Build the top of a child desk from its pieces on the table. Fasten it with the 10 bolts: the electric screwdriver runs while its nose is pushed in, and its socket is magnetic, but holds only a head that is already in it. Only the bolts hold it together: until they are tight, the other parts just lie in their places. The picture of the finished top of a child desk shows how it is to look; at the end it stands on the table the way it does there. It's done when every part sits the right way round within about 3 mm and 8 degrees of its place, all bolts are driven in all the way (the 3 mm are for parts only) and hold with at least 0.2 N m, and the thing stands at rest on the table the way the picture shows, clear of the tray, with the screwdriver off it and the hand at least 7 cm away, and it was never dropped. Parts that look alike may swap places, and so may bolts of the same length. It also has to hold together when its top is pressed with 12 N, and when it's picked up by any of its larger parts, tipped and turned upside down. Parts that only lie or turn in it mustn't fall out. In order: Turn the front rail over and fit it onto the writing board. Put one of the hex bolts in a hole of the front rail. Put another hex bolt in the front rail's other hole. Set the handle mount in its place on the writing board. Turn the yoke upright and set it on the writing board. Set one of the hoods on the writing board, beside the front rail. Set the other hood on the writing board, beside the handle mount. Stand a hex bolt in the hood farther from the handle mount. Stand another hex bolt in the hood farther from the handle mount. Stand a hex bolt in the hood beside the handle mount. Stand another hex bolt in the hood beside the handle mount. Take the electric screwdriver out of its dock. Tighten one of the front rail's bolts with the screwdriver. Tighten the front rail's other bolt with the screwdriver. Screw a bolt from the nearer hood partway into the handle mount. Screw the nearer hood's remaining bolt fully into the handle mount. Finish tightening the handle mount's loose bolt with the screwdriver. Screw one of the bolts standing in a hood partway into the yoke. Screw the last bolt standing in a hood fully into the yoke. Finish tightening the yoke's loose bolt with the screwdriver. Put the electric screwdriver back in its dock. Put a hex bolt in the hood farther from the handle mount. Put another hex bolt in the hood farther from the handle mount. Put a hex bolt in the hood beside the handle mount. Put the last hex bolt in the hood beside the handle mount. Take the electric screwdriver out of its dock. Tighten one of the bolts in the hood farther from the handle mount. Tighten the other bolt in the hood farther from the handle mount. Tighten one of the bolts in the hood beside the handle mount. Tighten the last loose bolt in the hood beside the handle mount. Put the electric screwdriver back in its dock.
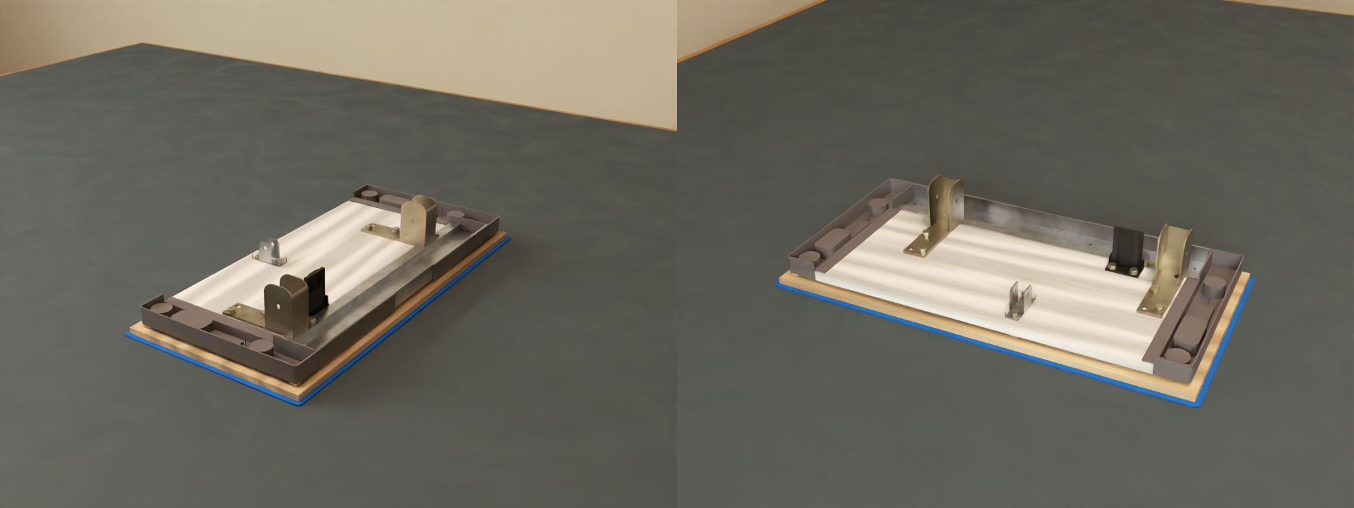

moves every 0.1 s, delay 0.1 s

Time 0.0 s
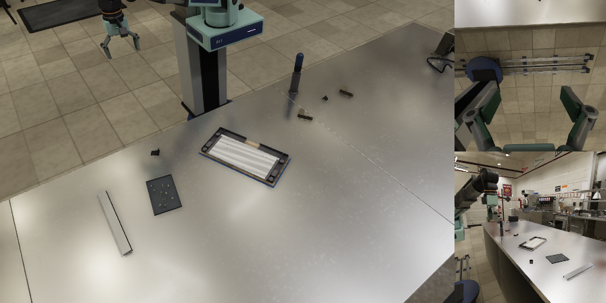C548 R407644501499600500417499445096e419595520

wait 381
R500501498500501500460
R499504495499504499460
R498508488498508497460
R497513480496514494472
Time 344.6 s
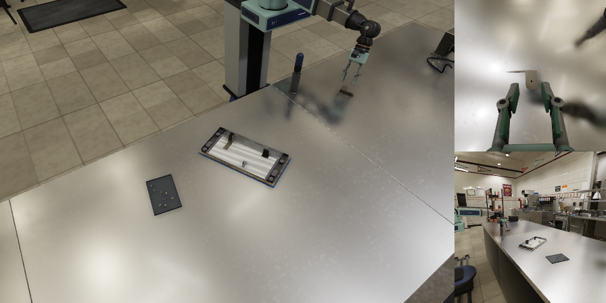C548 R644709550475590465419501559039e642655590

hold
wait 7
R500500500500499500503
R499502499500499500503
R498504499500499500503
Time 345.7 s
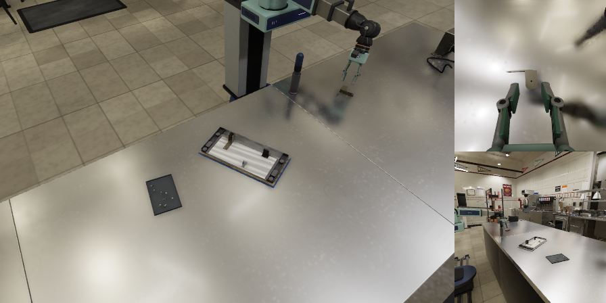C548 R644709550475590465419501558041e642655590

R496509497500499500496
R495513496
R495516495500499500500
R496515495
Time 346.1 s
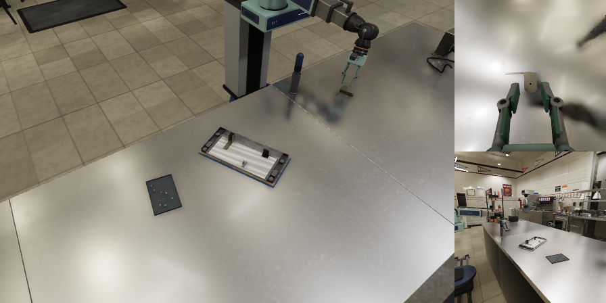C548 R642713549476590465418501557037e640658589

R497511495
R498508496
R499505498
hold
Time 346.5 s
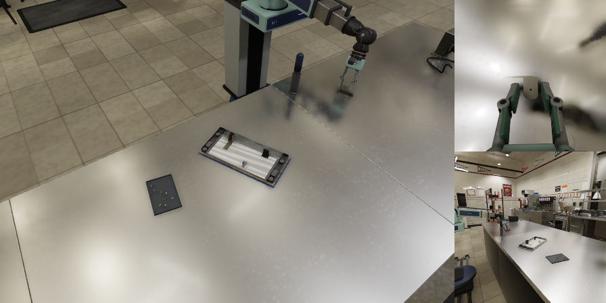C548 R641716547476590464418501557037e640661587

hold
R500500500500500500483
hold
hold
hold
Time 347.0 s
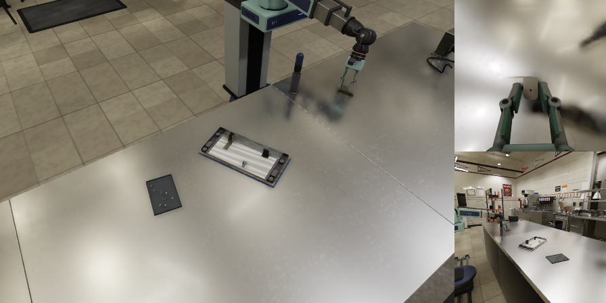C548 R641716547476590464418501557024e640661587

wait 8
R499498500
R499496500
R499492500
R500489500
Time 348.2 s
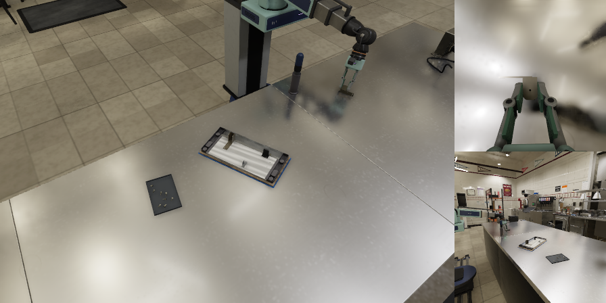C548 R641715547476590464418501557024e639660587

R500488500
R500488500
R500491500
hold
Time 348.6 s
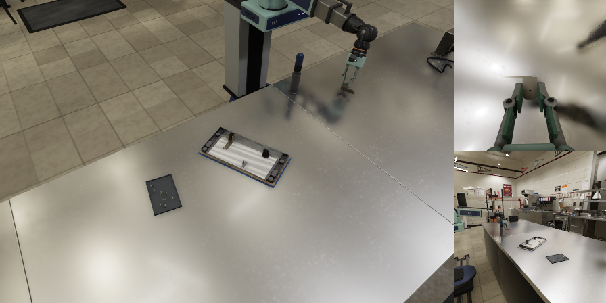C548 R641711547476590464418501557024e639657588

hold
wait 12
R497500497501501498500
R494500494501503497500
R487499487502506494500
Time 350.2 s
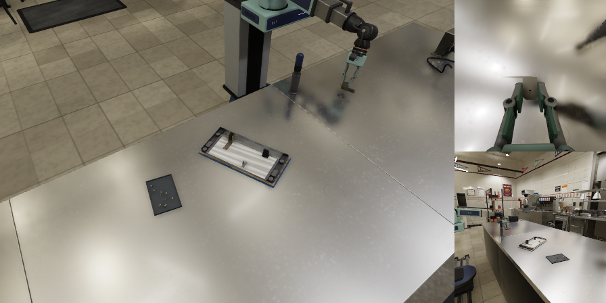C548 R640710547477591465419501558024e638656586

R482499481503509492500
R473498472504513488500
R467497464504516485500
R461496458505518483500
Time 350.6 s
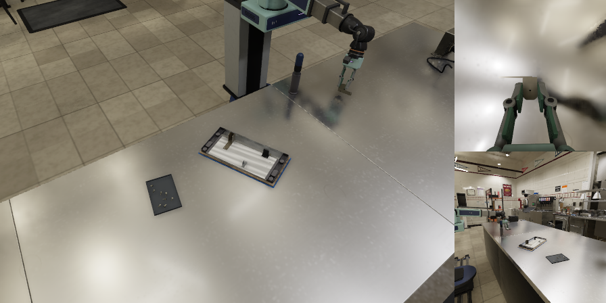C548 R634710540482594471426507567024e629654576

R458496455505520481500
R457496453505520481500
R456497453505520481500
R456496453504519481500
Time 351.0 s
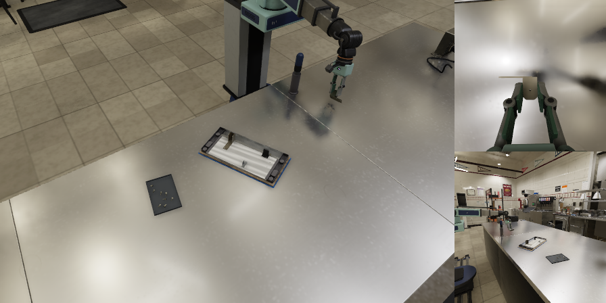C548 R620709525498598479446516582024e610652558

R456496453504519480500
R456495452503519480500
R456496451503518480500
R456496451503517480500
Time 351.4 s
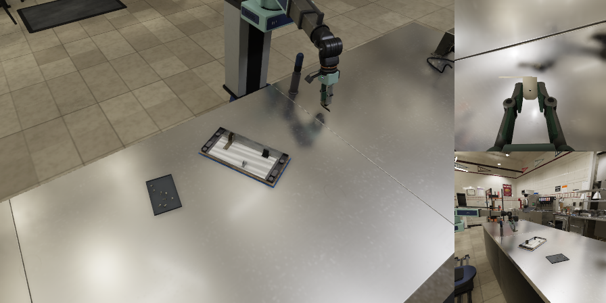C548 R605708509516597483470522593024e588651541

R456496451502517480500
R456496451502516480500
R456496451502516480500
R455496451502515480500
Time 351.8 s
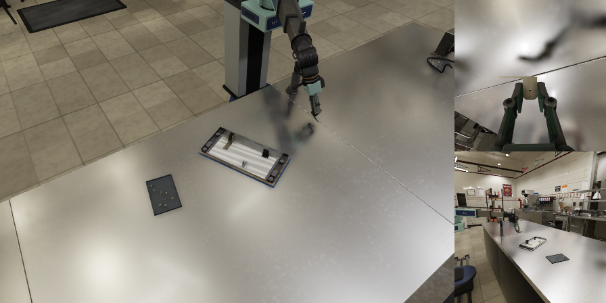C548 R590706492535592480494523597024e567653526

R456495451501515480500
R456495451501514480500
R456496451501514480500
R455496451501513480500
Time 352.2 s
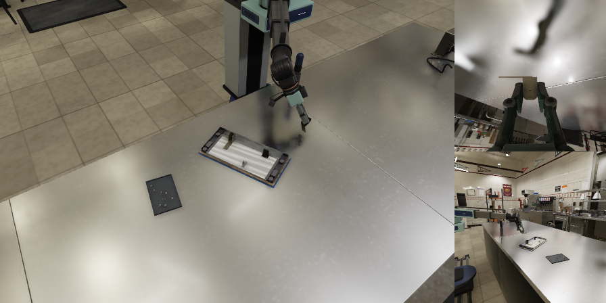C548 R574705473554580474518519596024e546657513

R455496451500513479500
R455494451499512479500
R455494451499512479500
R457495453499511480500
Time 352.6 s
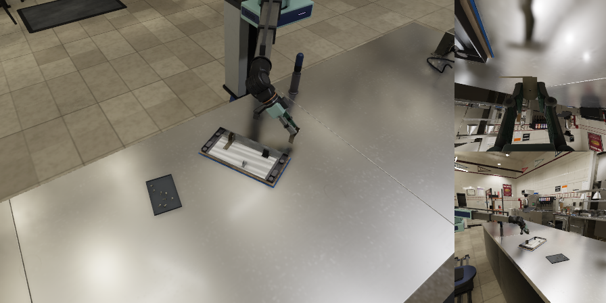C548 R560703459566567466534513593024e525663501

R458498455500510481500
R463500460499509483500
R469504466499507486500
R477507475499505489500
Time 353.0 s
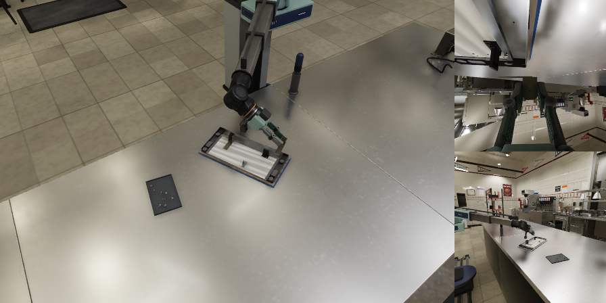C548 R546703443575550457547504588024e509671491

R484509482500504493500
R491509490500502496500
R495508495500501498500
R498506498
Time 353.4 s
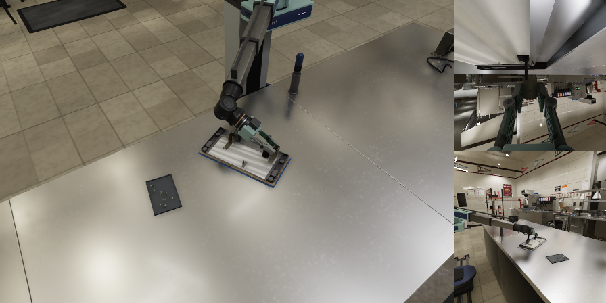C548 R542705438577545455550501587024e505676487

hold
R500502500
hold
hold
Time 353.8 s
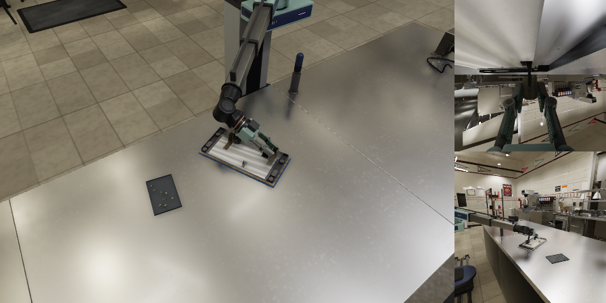C548 R541707438577545455550501587024e504677487

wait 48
R500501500
R500503500
R500506500500501500500
R500507499
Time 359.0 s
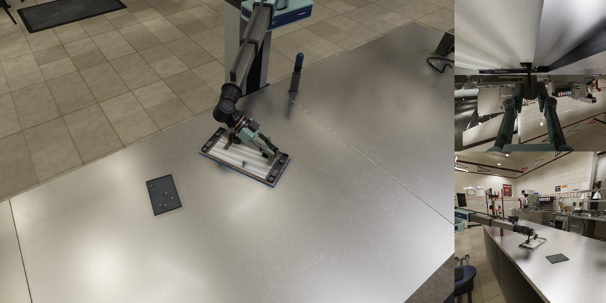C548 R541708438577545455550501587024e505678487

R501507499
hold
R500502500
hold
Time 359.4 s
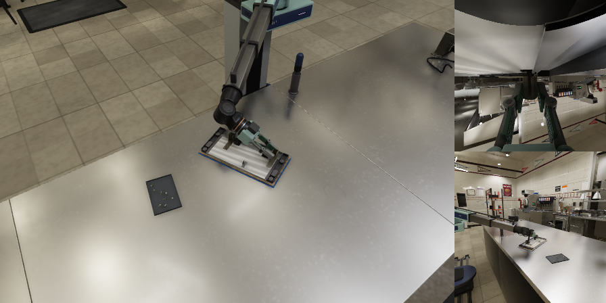C548 R541709437577545454551501586024e505680487

hold
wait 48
R500502500
R500504500
R500506500
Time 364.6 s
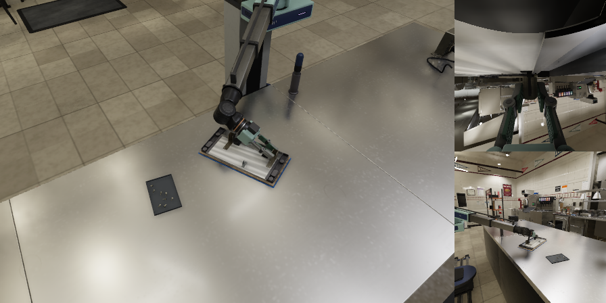C548 R541710438577545454551501586024e505680487

R500505500
hold
hold
hold
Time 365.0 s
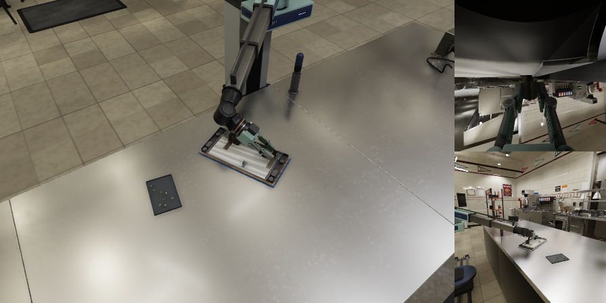C548 R541711438577545454551501586024e505681487

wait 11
R500502500500500500515
R500502500500500500508
hold
hold
R500499500
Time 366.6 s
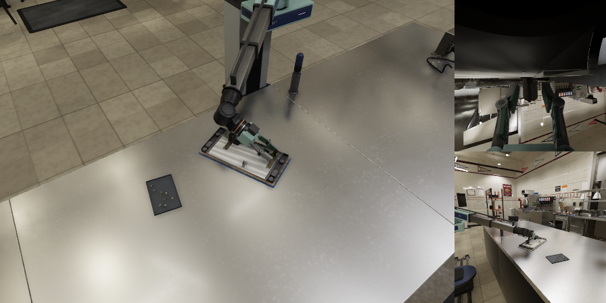C548 R541711438577545454551502586031e505682487

hold
hold
R500498500
R500496500
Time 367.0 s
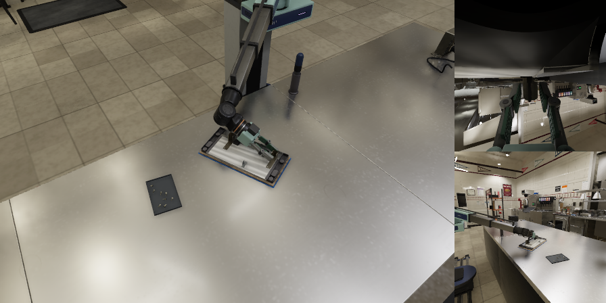C548 R541711438577545454551501586032e505681487

R500492500
R500488500
R500486500
R500488500
